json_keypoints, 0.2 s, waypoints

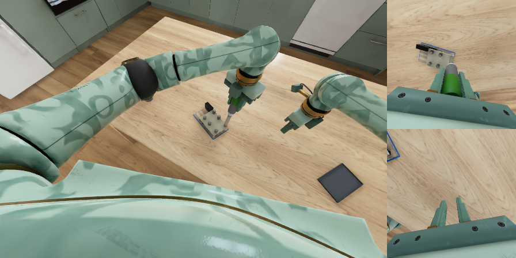R 440 -300 122, 0 0 -100, 66 -75 0, 23. L 457 -76 195, 0 1 -100, -65 -76 0, 32. Base. Camera 125 12 602, 45 9 -89, 19 -98 0
{"right": {"points": [440.9, -299.8, 242.4, 426.2, -283.2, 122.5, 454.7, -316.0, 122.3]}, "left": {"points": [457.6, -77.2, 314.5, 440.2, -95.6, 194.4, 473.9, -56.5, 194.6]}, "base": [0.0, 0.0, 0.000]}

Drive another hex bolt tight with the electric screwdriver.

{"right": {"points": [441.2, -299.7, 242.3, 426.5, -283.2, 122.4, 455.0, -316.0, 122.2]}, "left": {"points": [463.1, -70.1, 334.1, 456.0, -77.1, 214.1, 469.1, -61.6, 214.1]}, "base": [0.0, 0.1, 0.000]}
